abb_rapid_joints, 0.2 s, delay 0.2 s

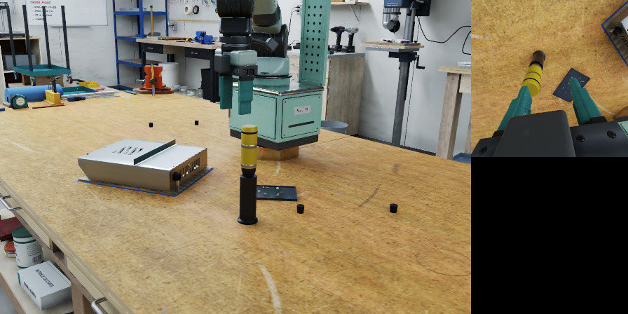R joints -37 44 4 76 -3 61 45, 446 339 1026, -1 0 -100, -6 -100 0, 60. Camera 1094 1133 1217, -61 -74 -29, -78 63 1
MoveAbsJ [-37.4,43.9,3.9,75.8,-3.0,60.7,45.0], vmax, fine, tool0;
g_MoveTo 60.4;

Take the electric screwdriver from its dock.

MoveAbsJ [-40.7,47.2,4.5,72.1,-3.9,61.0,45.5], vmax, fine, tool0;
